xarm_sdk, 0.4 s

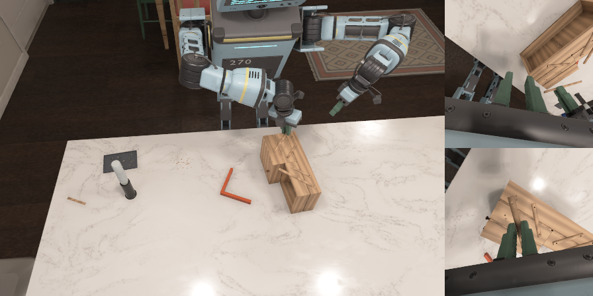R 462 91 221, 0 21 -98, 63 76 16, 9. L 421 281 273, 0 -35 -94, 64 -71 27, 22. Base. Camera 1225 -214 1166, -60 4 -80, 8 100 -1
right.set_servo_cartesian([462.4, 90.9, 221.3, 170.7, -7.7, 141.9])
right.set_gripper_position(72)
left.set_servo_cartesian([420.7, 281.5, 273.5, 163.7, 13.1, 38.3])
left.set_gripper_position(168)
base.move(0.0, 0.0, 0.0)

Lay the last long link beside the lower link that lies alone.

right.set_servo_cartesian([465.4, 106.8, 206.0, 179.4, 0.0, 141.2])
right.set_gripper_position(61)
left.set_servo_cartesian([411.1, 346.6, 280.9, 178.6, 1.2, 40.1])
